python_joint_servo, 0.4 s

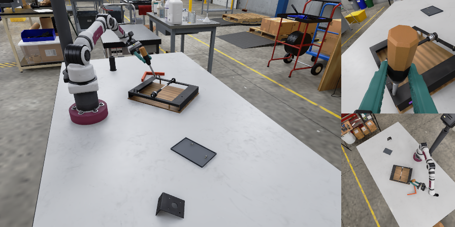R joints -61 68 55 -101 135 -73, 351 264 159, 37 -86 -35, -91 -26 -34, 30. Camera 53 -998 575, 29 81 -52, 94 -33 1
arm.servo_j([-1.068, 1.188, 0.968, -1.765, 2.359, -1.270])
arm.gripper.move(0.030)

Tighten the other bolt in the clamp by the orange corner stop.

arm.servo_j([-1.068, 1.173, 0.976, -1.770, 2.367, -1.285])
arm.gripper.move(0.001)
